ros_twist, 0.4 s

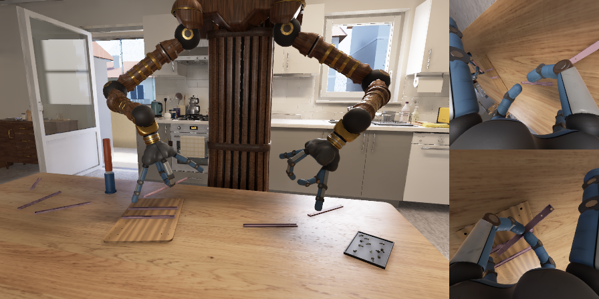R 503 -163 74, -6 32 -94, 75 64 17, 6, tips 0 -12 163, 137 0 165, 0 13 163, -138 0 165. L 471 297 121, -2 -63 -78, -52 67 -53, 22, tips 0 21 162, 143 0 160, 0 -20 162, -144 0 159. Base. Camera 1362 241 408, -96 -21 -20, -22 98 1

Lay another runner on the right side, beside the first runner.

right_twist: {linear: {x: 0.001, y: -0.052, z: -0.038}, angular: {x: -0.43, y: 0.13, z: -0.51}}
right_gripper: {position: 0.003}
right_thumb: {thumb_x: 0.000, thumb_y: 0.000, thumb_z: 0.000}
right_index: {index_x: 0.008, index_y: 0.000, index_z: -0.006}
right_middle: {middle_x: 0.000, middle_y: 0.000, middle_z: 0.000}
right_ring: {ring_x: -0.011, ring_y: 0.000, ring_z: -0.008}
left_twist: {linear: {x: -0.026, y: 0.087, z: -0.031}, angular: {x: 0.29, y: -0.36, z: -0.51}}
left_gripper: {position: 0.022}
left_thumb: {thumb_x: 0.000, thumb_y: -0.003, thumb_z: -0.001}
left_index: {index_x: 0.001, index_y: 0.000, index_z: -0.002}
left_middle: {middle_x: 0.000, middle_y: 0.003, middle_z: -0.001}
left_ring: {ring_x: 0.000, ring_y: 0.000, ring_z: 0.000}
cmd_vel: {linear: {x: 0.000, y: 0.000}, angular: {z: 0.000}}
